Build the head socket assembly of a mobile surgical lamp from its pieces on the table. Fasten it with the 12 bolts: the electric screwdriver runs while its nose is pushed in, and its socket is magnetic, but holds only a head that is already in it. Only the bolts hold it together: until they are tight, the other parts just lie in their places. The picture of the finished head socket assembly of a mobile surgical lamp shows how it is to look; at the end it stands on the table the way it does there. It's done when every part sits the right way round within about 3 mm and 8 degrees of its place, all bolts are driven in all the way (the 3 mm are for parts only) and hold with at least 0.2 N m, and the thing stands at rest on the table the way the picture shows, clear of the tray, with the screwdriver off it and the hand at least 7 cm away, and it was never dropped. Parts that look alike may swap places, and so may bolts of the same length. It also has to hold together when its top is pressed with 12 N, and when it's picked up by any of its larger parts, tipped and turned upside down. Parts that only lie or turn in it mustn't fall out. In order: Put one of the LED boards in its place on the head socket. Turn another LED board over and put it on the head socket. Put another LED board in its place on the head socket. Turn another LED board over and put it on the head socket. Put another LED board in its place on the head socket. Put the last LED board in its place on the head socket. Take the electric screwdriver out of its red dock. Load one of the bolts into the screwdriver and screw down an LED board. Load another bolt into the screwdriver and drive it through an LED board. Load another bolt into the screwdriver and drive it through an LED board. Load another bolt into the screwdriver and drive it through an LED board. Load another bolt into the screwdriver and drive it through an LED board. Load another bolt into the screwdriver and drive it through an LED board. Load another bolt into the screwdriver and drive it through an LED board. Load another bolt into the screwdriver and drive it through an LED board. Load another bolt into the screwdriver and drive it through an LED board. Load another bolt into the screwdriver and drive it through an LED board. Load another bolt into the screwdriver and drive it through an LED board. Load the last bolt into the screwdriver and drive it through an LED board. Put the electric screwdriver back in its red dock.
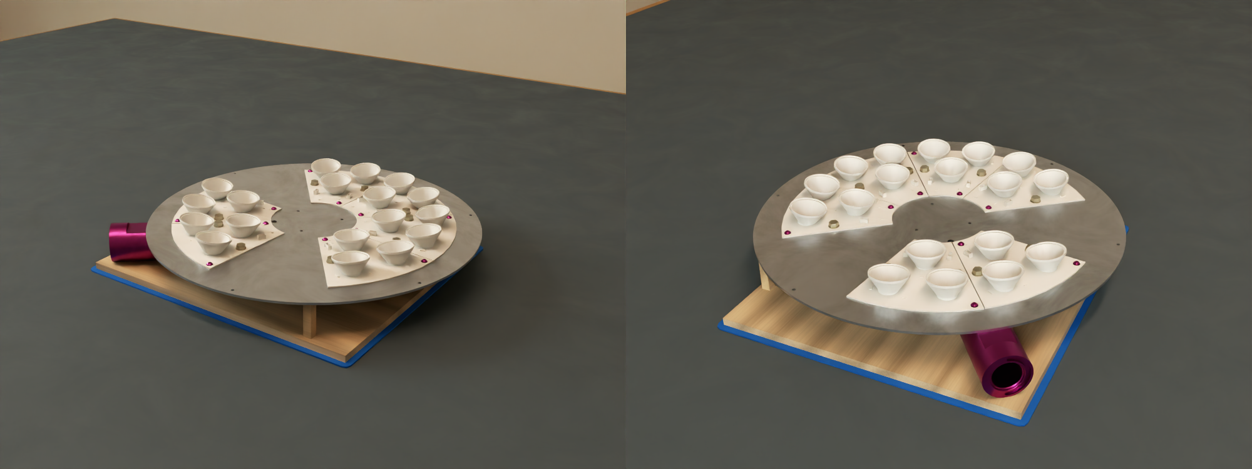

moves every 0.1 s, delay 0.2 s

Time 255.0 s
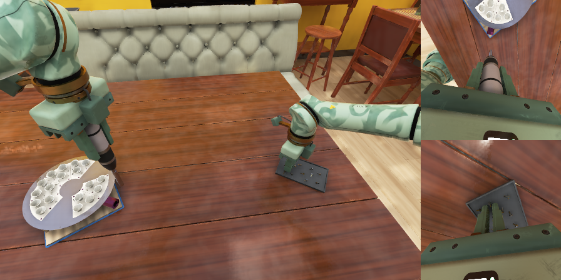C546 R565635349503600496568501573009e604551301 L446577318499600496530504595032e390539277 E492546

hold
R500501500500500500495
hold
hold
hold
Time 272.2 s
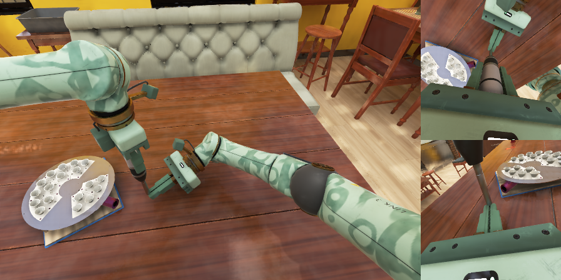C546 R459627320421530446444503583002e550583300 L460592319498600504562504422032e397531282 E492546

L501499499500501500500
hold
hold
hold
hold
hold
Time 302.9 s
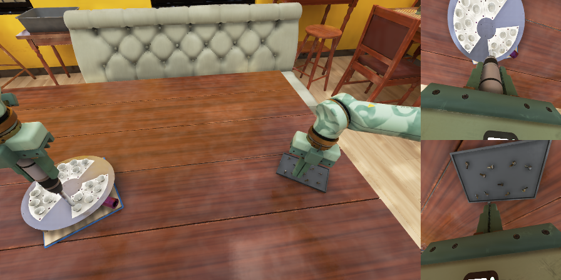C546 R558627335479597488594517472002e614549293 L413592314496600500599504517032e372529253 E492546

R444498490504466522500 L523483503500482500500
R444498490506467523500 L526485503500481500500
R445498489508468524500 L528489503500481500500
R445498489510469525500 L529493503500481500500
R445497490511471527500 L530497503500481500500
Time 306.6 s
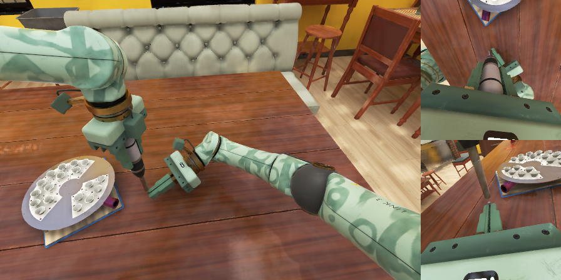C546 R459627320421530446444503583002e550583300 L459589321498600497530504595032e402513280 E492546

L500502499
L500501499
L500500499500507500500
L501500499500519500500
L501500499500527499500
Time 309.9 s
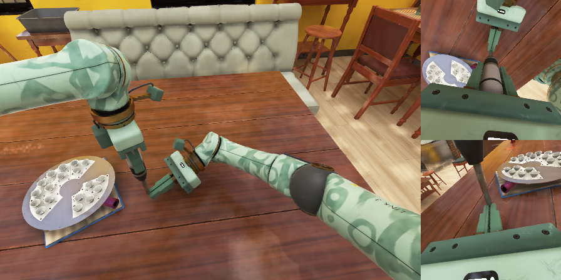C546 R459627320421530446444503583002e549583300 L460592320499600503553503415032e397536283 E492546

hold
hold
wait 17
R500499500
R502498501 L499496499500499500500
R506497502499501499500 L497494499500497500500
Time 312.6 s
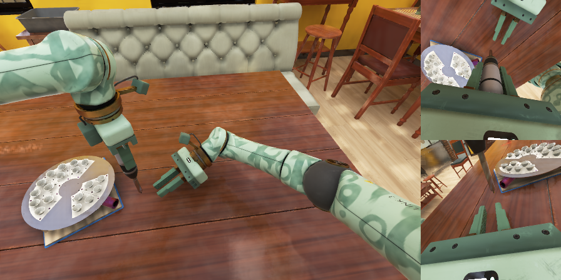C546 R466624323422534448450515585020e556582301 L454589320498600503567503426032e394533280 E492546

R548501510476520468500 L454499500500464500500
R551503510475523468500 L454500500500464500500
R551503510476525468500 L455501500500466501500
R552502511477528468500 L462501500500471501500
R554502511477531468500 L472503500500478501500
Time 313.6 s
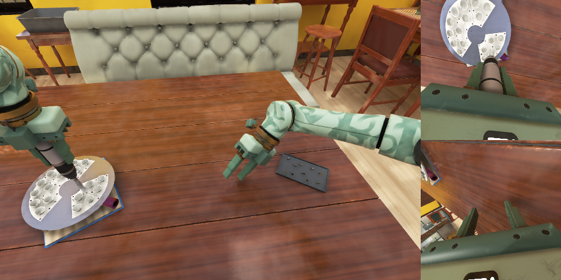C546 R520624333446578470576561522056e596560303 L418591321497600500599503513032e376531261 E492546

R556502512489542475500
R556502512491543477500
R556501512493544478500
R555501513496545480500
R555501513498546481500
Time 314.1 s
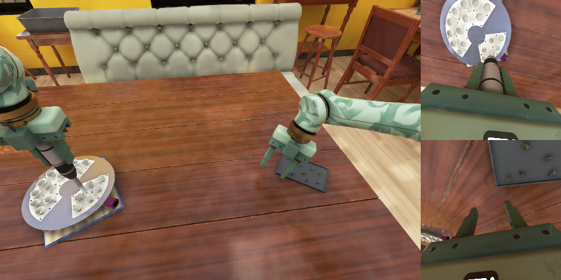C546 R549625340468594485581519445056e609550297 L418591321497600500599503512032e376531261 E492546

R551503511499542484500
R543505509500536486500
R532508507501527490500
R520510504501516494500e500500500
R510510501501508496500
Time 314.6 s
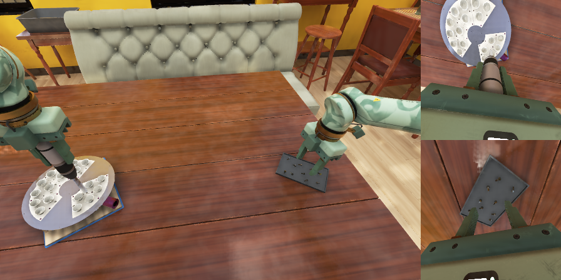C546 R574627347491600499523501403056e616547291 L418591321497600500599503512032e376532261 E492546

R503507500
R500504499500500500500
hold
hold
hold
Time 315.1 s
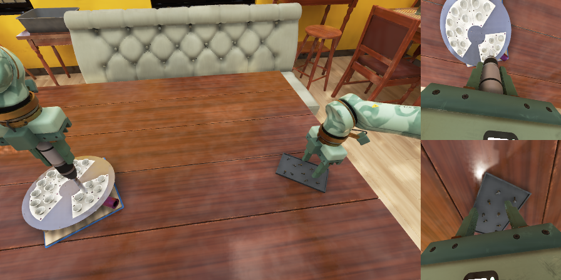C546 R578632347495600500512501401056e616548291 L418591321497600500599503512032e376532261 E492546

hold
hold
hold
hold
hold
R500499500
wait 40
R500499499500500500460
R500500499500500500460 L500501499
R500500499500500500460 L500504499
R500500500500500500489 L500505500
R500501500 L500505500
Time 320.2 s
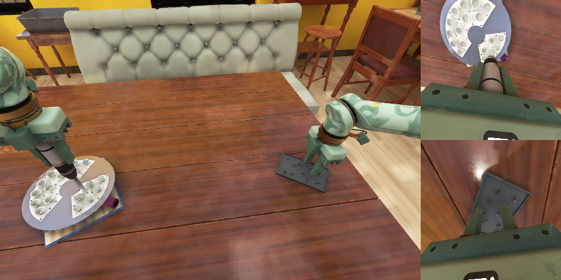C546 R577632347495600500513501401011e616548291 L418592321497600500599503512032e376532261 E492546

R500502500 L500504499
R500503500 L500502498
R500504500 L500500499
R500504499
R500503499 L500499500
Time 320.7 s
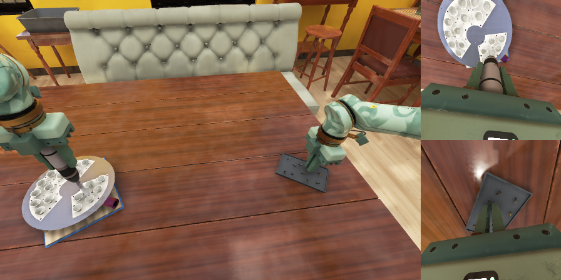C546 R577633348495600500513500401007e616548292 L418595321497600500599503512032e376533261 E492546

R500502500 L500499498
R500501500
L502499498
R500501499 L502499500
L501499501
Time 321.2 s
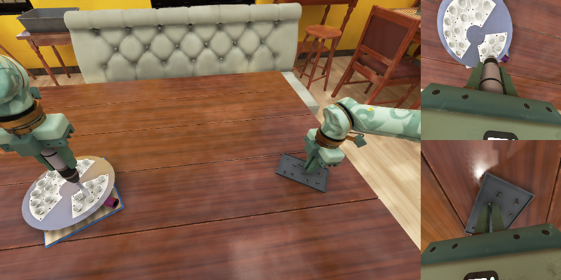C546 R577634348495600500513501401008e615549292 L418595321497600500599503512032e376534260 E492546

L500498501
L499498500
L499499499
L500500499
L501500499
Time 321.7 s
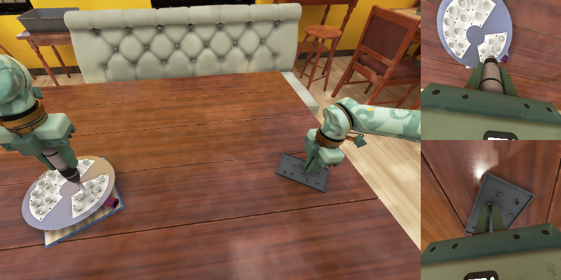C546 R577634348495600500513501401007e615549292 L418595322497600500599503512032e376534261 E492546

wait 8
R501501499
hold
hold
R501500499500500500503
R501500499500500500503
R501501499500500500503
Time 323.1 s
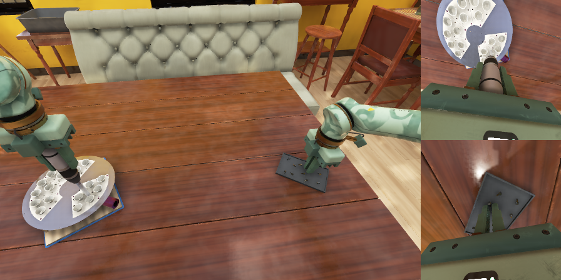C546 R577634348495600500513501401007e615549292 L418596321497600500599503512032e376534261 E492546

R501500499500500500496
hold
hold
hold
hold
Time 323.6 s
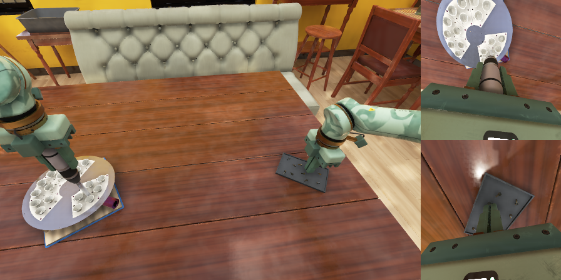C546 R577634348495600500513501401003e615549292 L418596321497600500599503512032e376534261 E492546

hold
L500499499
R500500500500500500495 L500501500
L500502500
L500503499
L500504499
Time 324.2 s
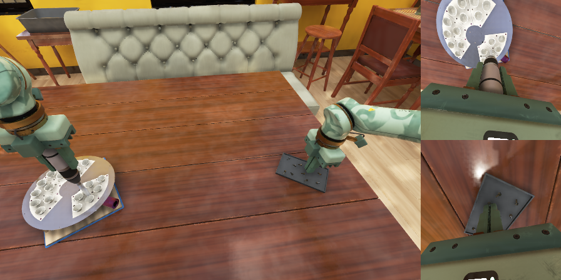C546 R577634348495600500513501401002e615549292 L418596322497600500599503512032e376534261 E492546

L499504500500499500500
L500504499
hold
L501504499
hold
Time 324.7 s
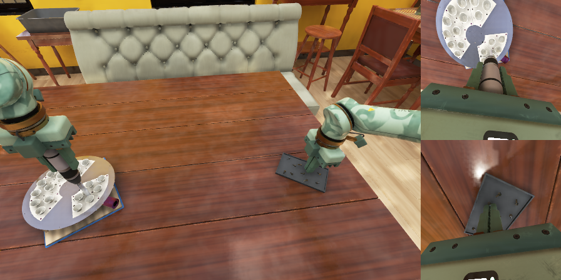C546 R577634348495600500513501401002e615549292 L418597322496600500599504513032e376534261 E492546

L500503500
L499503500
hold
L500504499
hold
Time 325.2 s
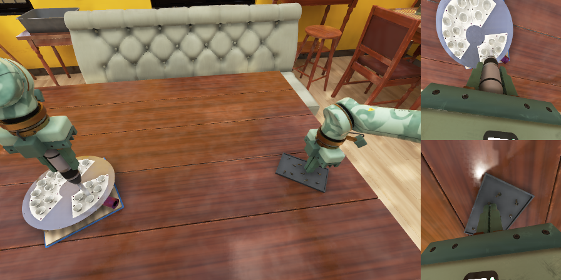C546 R577634348495600500513501401002e615549292 L418597322496600500599504513032e376534261 E492546

hold
hold
hold
hold
hold
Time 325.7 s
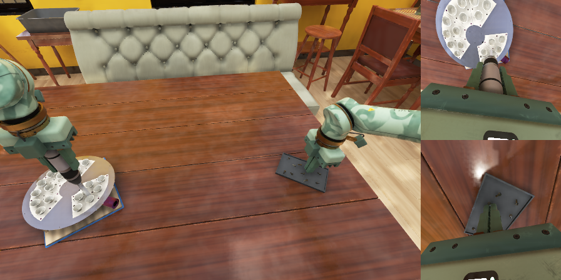C546 R577634348495600500513501401002e615549292 L418597322496600500599504513032e376535261 E492546

hold
L500504499
hold
hold
hold
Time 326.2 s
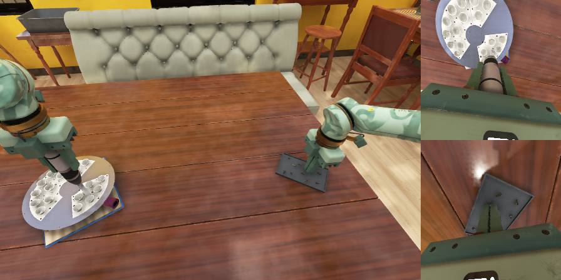C546 R577634348495600500513501401002e615549292 L418597322496600500599504513032e376535261 E492546

hold
hold
hold
L500504499
hold
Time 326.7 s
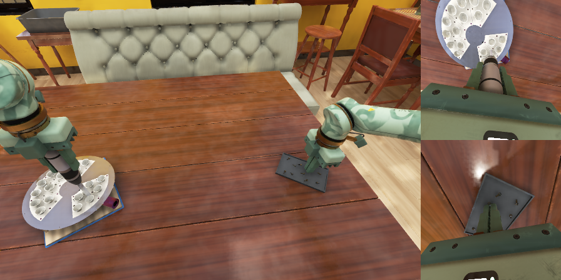C546 R577634348495600500513501401002e615549292 L418598322496600500599504513032e376535261 E492546

hold
L500503500
hold
hold
hold
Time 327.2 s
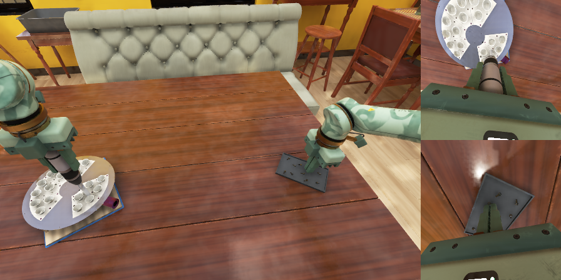C546 R577634348495600500513501401002e615549292 L418598322496600500599504513032e376535261 E492546

hold
hold
hold
hold
hold
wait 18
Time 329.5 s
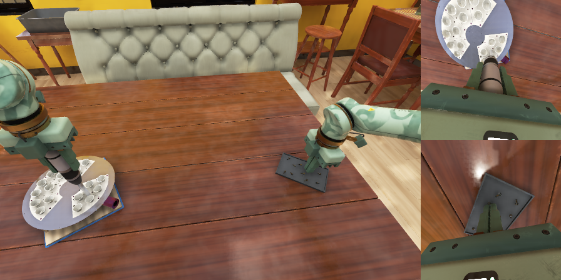C546 R577634348495600500513501401002e615549292 L418598322496600500599504513032e376535261 E492546

hold
hold
hold
hold
hold
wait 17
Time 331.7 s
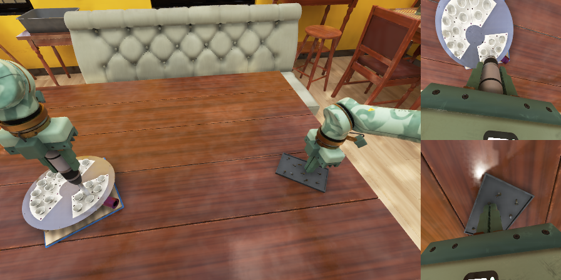C546 R577634348495600500513501401002e615549292 L418598322496600500599504513032e376535261 E492546

R499496500
R496491499500497501500 L500501499
R489487497500490503500 L500499499
R478486495499481506500 L500497499e500496499
R465488492499471510500 L500494499
R454490489499463514500 L501490499500499500500
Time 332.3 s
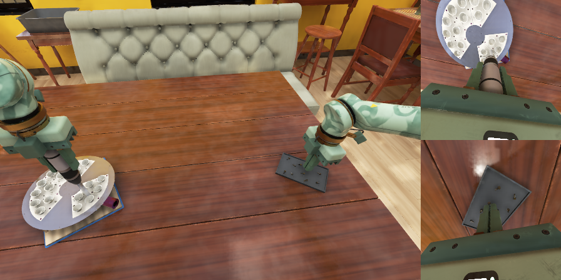C546 R574630347492600499523501403002e616548292 L418597321496600500599504513032e376535261 E492546

R448495487500458517500 L504485499500496500500
R445498487502455519500 L509484499500493500500
R444499487505455520500 L513483499500488500500
R444497486507457522500 L517483500500484500500
R444497485509458523500 L521483499500481500500
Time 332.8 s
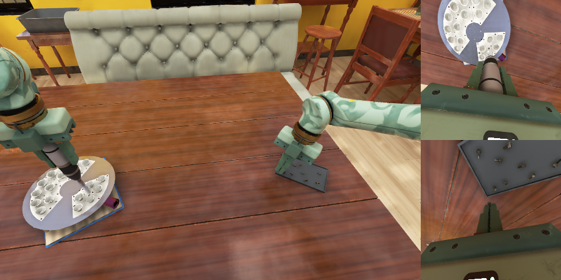C546 R549627340470594485581517444002e610550297 L420592321497600500598503521032e377531262 E492546

R444498485512459525500 L523485499500480500500
R443498486514460527500 L525488499500480500500
R443498487515462528500 L527492499500480500500
R444498487517464529500 L528496499500480500500
R445497487519466530500 L528498498500480500500e516486513
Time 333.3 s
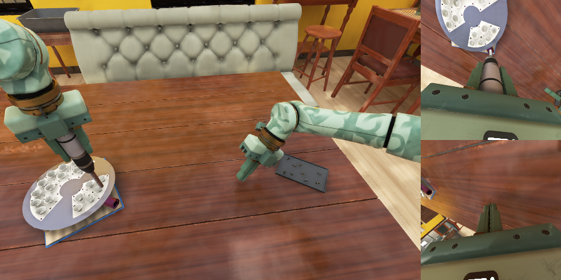C546 R520626332447579469578560520002e598558302 L432584321497600499584504555032e382524267 E492546

R445497487521468531500e469523504 L528498498500480500500
R446497488522470532500 L528498499500480500500
R445495488524472533500 L528497499500480500500
R446499487525475533500 L527501498500480500500
R448499489525478534500 L525501499500482499500
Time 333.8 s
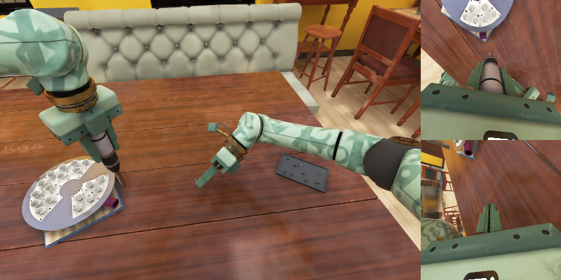C546 R490626326431557456507566575002e581570305 L447584321497600497557504582032e391516274 E492546

R451500489524481533500 L521501498500485499500
R458501489521484529500 L515503498500489500500
R468503491517488522500 L510505499501493500500
R480505494512493515500 L505506500
R489504497507497509500 L502505499500499500500
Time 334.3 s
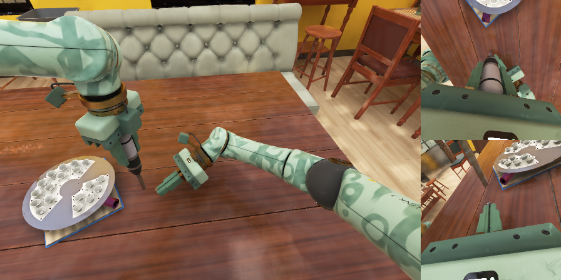C546 R464626321422534447450517585002e558581302 L458586321498600496532504595032e400513279 E492546

R495502499503499504500 L501504499
L500502499
hold
hold
hold
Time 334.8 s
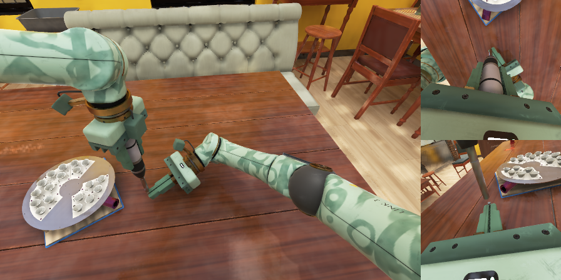C546 R459627320421529446445503583002e549583300 L458589321498600497530504595032e401514280 E492546

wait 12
L500500500
L500503500
L500506500
R500499499 L500505499
L500503499
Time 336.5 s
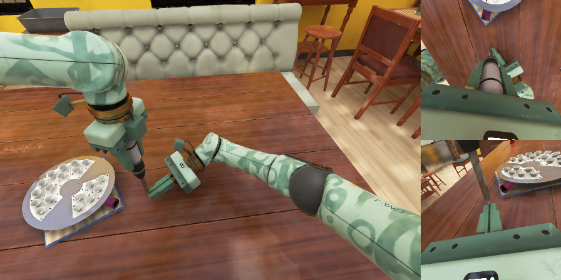C546 R459628320421529446445503583002e549583300 L458590321498600496530504595032e401515281 E492546

L500501499
L500501499500504500500
L500500499500515500500
L500500500500526500500
L501500500500530500500
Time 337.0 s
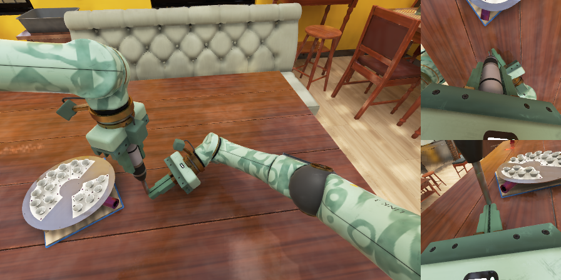C546 R459628320421529446445503583002e549583300 L458592321498600497535504594032e401516281 E492546

L501500500500530500500
L500499499500529500500
L500499499501529500500
L500500499500530500500
L500500500500530500500
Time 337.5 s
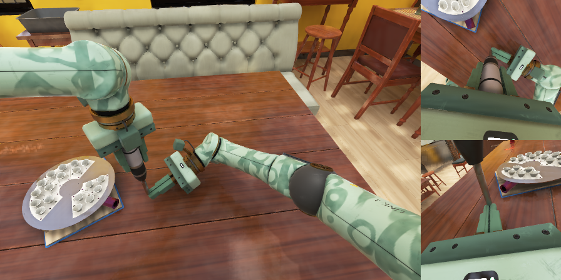C546 R459627320421529446445503583002e549583300 L459592321497600498579504561032e399522282 E492546

L500500500500530500500
L500499500500530500500
L501499499501529500500
L501500499501529500500e498507500
L501500500500530500500
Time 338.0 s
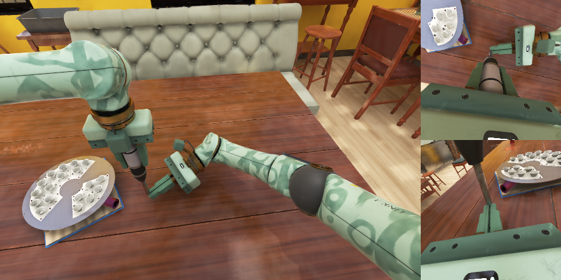C546 R459628320421530446445503583002e549583300 L460592321496600500600504509032e398528282 E492546

L500499500500530499500
L501499500501530499500
L501499499501530500500
L501499499501529500500
L500499500500529499500
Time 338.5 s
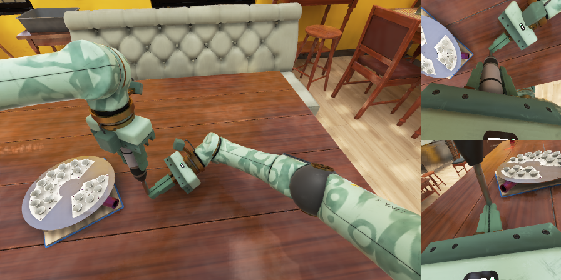C546 R459627320421530446445503583001e550583300 L460592320497600502589504454032e397532282 E492546

R500499499 L500499500500530499500
L501500499501526500500
L501500499501514500500
hold
hold
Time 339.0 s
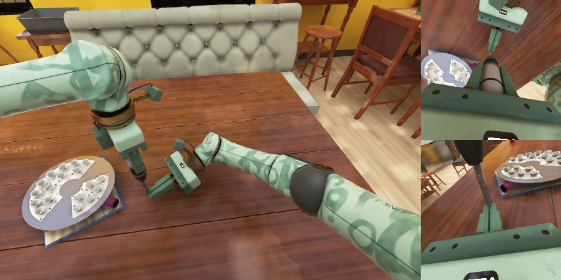C546 R459627320421530446445503583002e550583300 L460592320498600503555504416032e397537283 E492546

hold
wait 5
R500498499500500500518
R500499499
hold
L500498499500501500500
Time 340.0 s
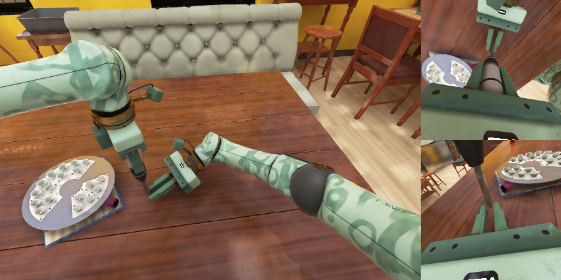C546 R459627320421530446445503583020e550583300 L460593320499600503554504416032e397538283 E492546

hold
hold
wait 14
R502499500 L500497500500499500500
R504498502 L498495500500498500500
R509496504498501497500 L493492500500494500500
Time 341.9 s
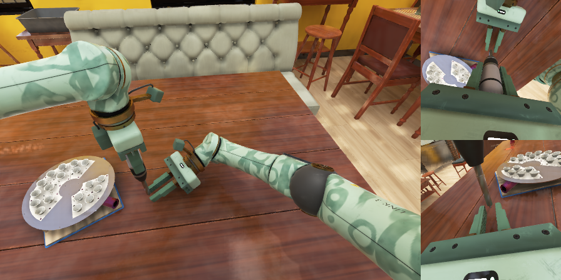C546 R459627320421530446445503583020e550583300 L460592320499600503553504415032e397538283 E492546

R514493506494503492500 L485491500500488500500
R521492507488507486500 L475491501500480500500
R527492508483512480500 L464494503500472500500
R533495508478516474536 L457496504500466500500
R537498507475519470500 L454498504500464500500
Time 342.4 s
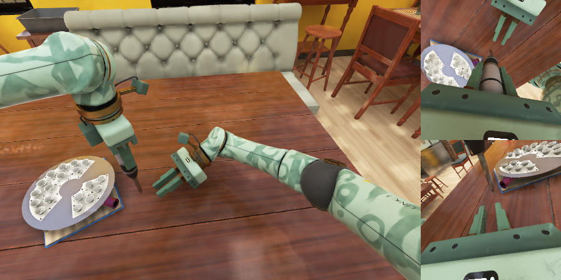C546 R466625323422534448450517585020e557581302 L454589320498600503568503427032e393535279 E492546

R540501507474521468500 L454499503500464500500e479492477
R542502508473524468500 L454500503500464501500
R543502508473527469500 L460501503500469501500
R544503508474529469500 L469502502500475501500
R545502509475532469500 L480503501500483501500
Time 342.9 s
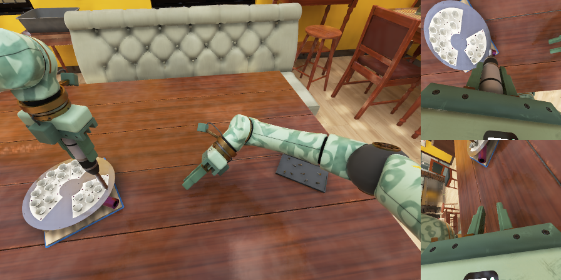C546 R487624327428554456507568573041e577573305 L429589323497600501599503485032e381532267 E492546

R545502509476534469500 L490503500500491500500
R546502509478536470500 L496502500
R546502509480539472500
R547502509481541473500
R547501509483543474500
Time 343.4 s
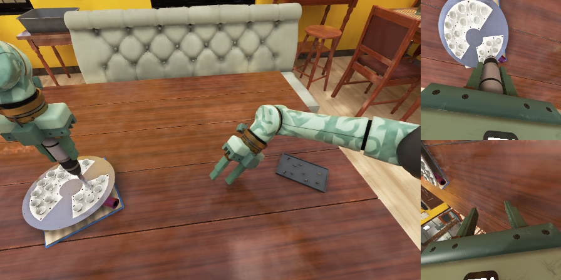C546 R511625331442575468576564512056e593561304 L419592324497600500599503513032e378533263 E492546

R547501510485545475500
R547501509486546477500
R548501509488548478500e517482492
R547500509491549480500
R547500510494549481500 L500498499
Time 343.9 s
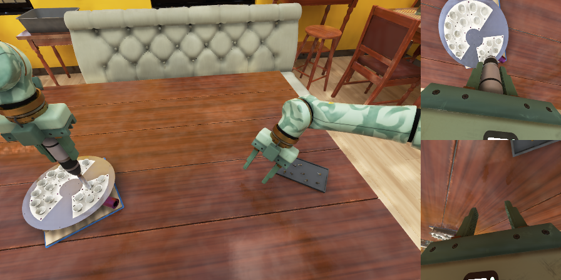C546 R535625336461591483571517431056e605551300 L419592324497600500599503512032e378533263 E492546

R548500510496550483500
R545501509498548485500
R540504508500543487500
R531508507501534490500
R521510504500523493500
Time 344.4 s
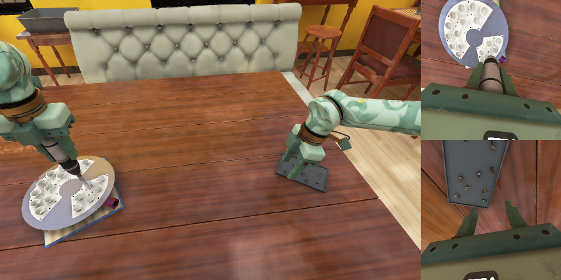C546 R559626343484599499488497401056e614545294 L419591324497600500599503512032e378532263 E492546

R512510502500513496500
R504508501
R501505500
R500502499
hold
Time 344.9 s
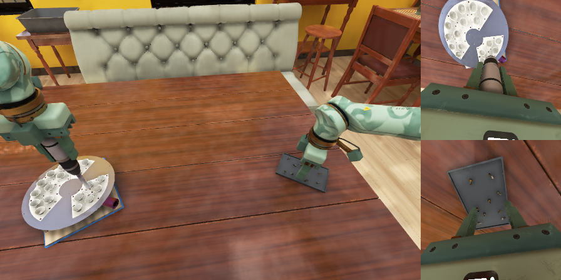C546 R569631346496600503451501413056e615547292 L419591324497600500599503512032e378532263 E492546

hold
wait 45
R500499500500500500460
R500499500500500500460 L500501499
R500500500500500500460 L499504499
R500501499500499500489 L499506499
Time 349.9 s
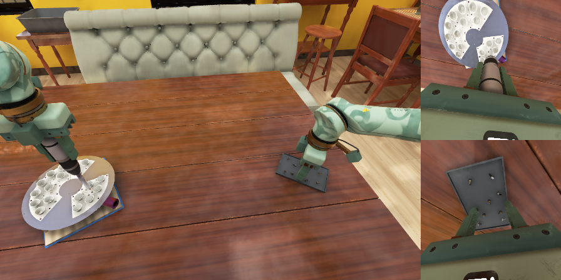C546 R569631346496600503452501412051e615547292 L419591324497600500599503512032e378532263 E492546

R500501499 L500505499
R500502499501499500500 L501503499
R500503500501499500500 L501502499
R500504500500499500500
R499504500 L499500499
